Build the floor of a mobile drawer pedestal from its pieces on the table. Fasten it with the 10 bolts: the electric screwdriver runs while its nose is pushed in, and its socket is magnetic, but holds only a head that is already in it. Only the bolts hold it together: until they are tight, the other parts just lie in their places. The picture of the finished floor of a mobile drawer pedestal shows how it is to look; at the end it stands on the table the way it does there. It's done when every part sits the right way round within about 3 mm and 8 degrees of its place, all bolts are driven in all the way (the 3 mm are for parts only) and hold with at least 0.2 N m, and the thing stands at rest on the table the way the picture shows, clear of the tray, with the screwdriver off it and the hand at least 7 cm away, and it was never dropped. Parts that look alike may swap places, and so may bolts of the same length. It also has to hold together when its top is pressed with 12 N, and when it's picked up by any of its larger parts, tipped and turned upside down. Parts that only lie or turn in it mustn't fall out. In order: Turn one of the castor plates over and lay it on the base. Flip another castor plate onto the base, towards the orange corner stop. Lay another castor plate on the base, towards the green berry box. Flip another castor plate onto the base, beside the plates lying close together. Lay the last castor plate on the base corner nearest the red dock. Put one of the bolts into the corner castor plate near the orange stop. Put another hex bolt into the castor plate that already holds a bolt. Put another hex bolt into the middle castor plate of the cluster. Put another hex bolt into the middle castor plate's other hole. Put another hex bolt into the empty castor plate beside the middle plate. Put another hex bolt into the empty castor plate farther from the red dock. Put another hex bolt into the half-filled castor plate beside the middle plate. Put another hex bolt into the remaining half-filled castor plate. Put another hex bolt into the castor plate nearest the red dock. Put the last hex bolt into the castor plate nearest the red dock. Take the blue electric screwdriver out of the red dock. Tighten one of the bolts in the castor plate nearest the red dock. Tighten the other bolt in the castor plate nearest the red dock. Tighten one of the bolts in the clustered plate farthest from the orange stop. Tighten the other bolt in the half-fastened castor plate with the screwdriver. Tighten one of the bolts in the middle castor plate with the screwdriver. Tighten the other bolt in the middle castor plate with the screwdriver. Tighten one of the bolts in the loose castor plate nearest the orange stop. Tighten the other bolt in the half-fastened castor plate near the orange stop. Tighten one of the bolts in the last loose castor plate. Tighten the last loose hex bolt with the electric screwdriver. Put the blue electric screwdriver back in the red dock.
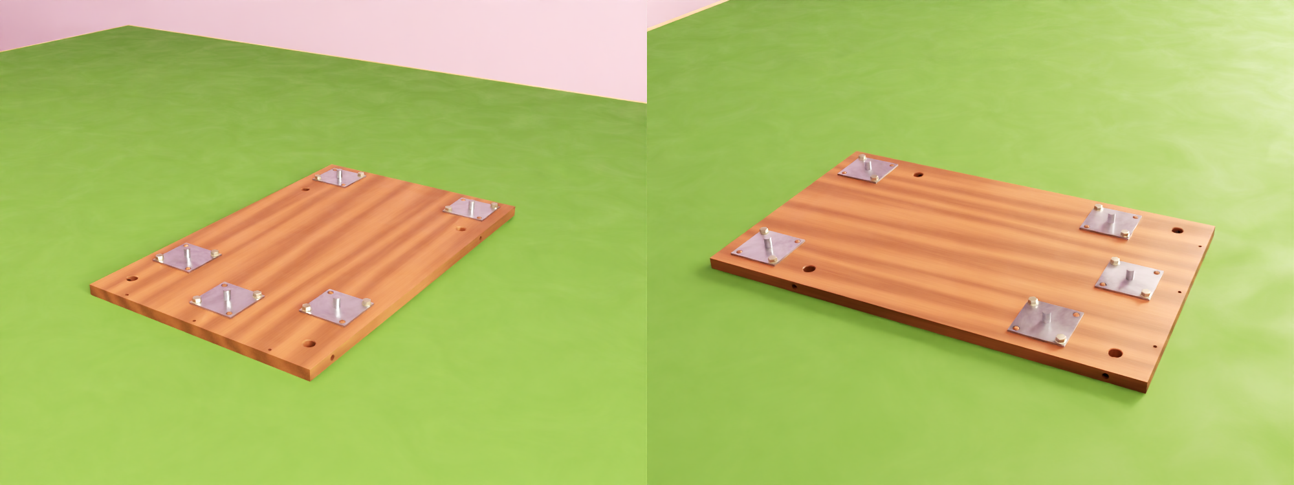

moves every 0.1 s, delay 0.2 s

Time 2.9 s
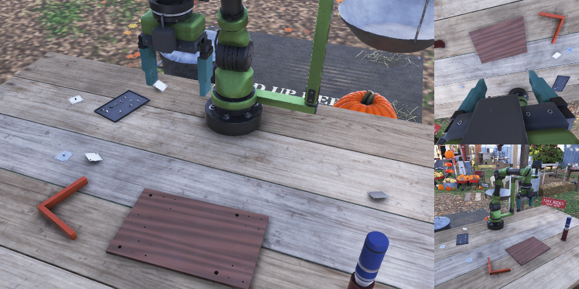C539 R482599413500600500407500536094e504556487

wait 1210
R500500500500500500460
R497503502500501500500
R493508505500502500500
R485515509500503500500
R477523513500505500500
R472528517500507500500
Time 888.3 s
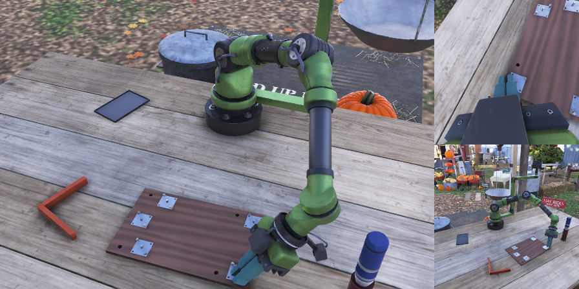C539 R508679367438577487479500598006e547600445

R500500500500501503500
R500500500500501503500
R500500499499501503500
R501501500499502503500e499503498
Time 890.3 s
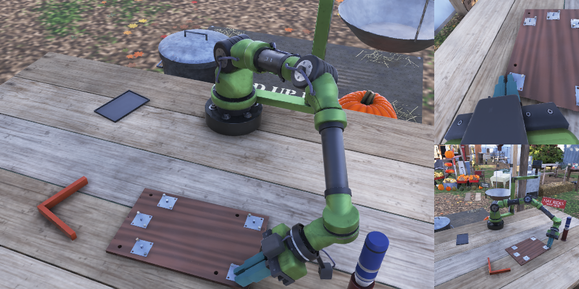C539 R508679367423563494492500600006e550611442

hold
hold
hold
hold
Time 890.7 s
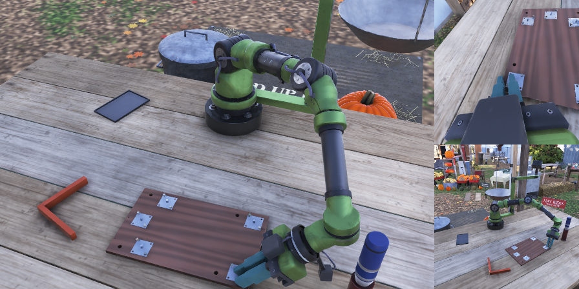C539 R508680367423563495494500600012e549612442

hold
hold
hold
hold
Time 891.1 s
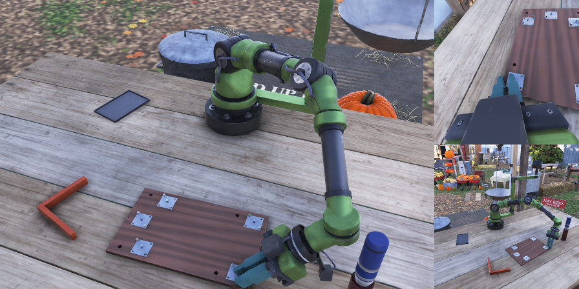C539 R508680367423563495494500600012e549612442

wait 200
R500498500
R500493500
R501485500500498499500
R506473501500492497500e499467511
R513466501501485495540e494449519
R521469501502476493540e486440524
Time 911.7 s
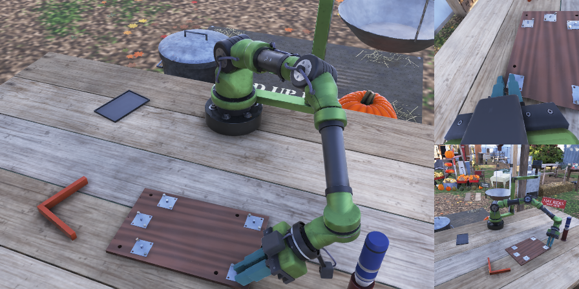C539 R508677367423564494493500600012e549610442

R527475502503469492540e479441527
R530480502504466491540
R530481502505465491540
R529481503506466492540
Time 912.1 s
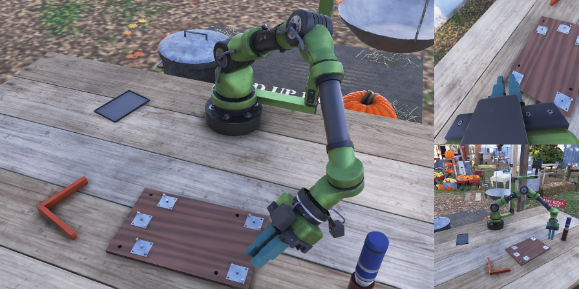C539 R517664368435571473461500592018e544587452

R530481504507466493500
R531481504508466494500
R532481504509466495500
R531480504510466496500
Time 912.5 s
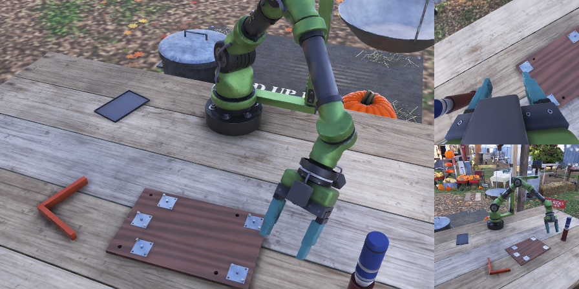C539 R530656369464580453421500561072e534571462

R529479505510466498500
R527479507509467499500
R525481507509469499500
R521485506508473500500
